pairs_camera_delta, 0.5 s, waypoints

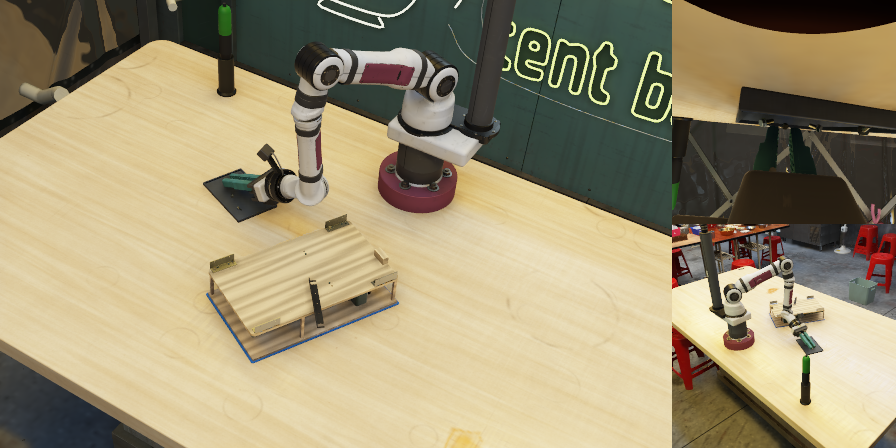R -224 -93 2026, -73 -10 68, -63 49 -60, 11. Camera 1301, 5 -75 -66

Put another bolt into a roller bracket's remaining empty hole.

position x=+0 y=+4 z=+2 rotation rx=-0.1 ry=+0.3 rz=+0.2 grip=-11
